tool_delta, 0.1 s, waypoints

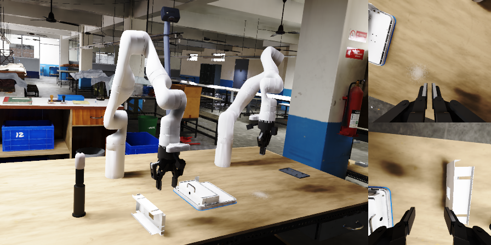R -30 415 1036, 1 100 0, -83 1 -55, 56. L 409 350 1389, 0 100 0, 60 0 80, 8. Camera 551, 1 18 98, 100 -8 0

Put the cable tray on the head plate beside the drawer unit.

R531580495500499498507 L500500500500500500501
